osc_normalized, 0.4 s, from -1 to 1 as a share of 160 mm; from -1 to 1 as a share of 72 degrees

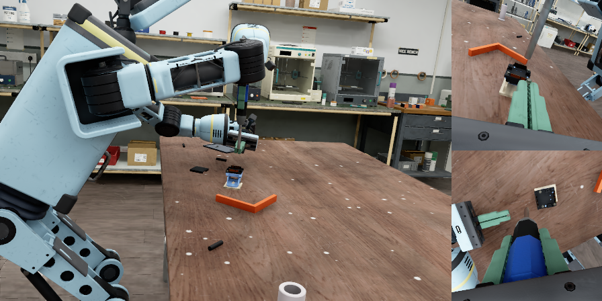R 517 27 261, 0 0 -100, -50 -87 0, 33. L 539 80 96, -50 -85 -16, -87 48 11, 2. Base. Camera 6 -1199 422, 35 91 -23, 94 -34 7

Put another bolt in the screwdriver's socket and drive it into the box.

[0.000, 0.000, 0.000, 0.000, 0.000, 0.000, 0.98, -0.100, -0.199, -0.029, -0.053, -0.050, -0.017, 0.99, 0.000, 0.000, 0.000]
